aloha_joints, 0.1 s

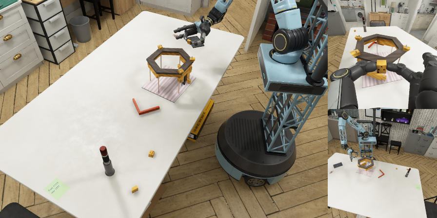R joints 62 39 23 125 74 58 -69, 610 -144 237, 60 72 -35, 77 -64 1, 20, tips 0 -25 158, 30 111 168, 0 19 160, -30 111 168. Torso joints 505. Base. Camera 581 1306 1154, 9 -67 -73, -99 -13 0
[1.075, 0.687, 0.405, 2.188, 1.298, 1.020, -1.198, 0.13, 0.000, -0.025, 0.158, 0.030, 0.111, 0.168, 0.000, 0.019, 0.160, -0.030, 0.111, 0.168, 0.505, 0.000, 0.000, 0.000]

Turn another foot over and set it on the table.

[1.014, 0.814, 0.375, 2.134, 1.425, 1.212, -1.316, 0.04, 0.000, -0.023, 0.157, 0.030, 0.110, 0.168, 0.000, 0.017, 0.160, -0.030, 0.111, 0.168, 0.505, 0.000, 0.000, 0.000]
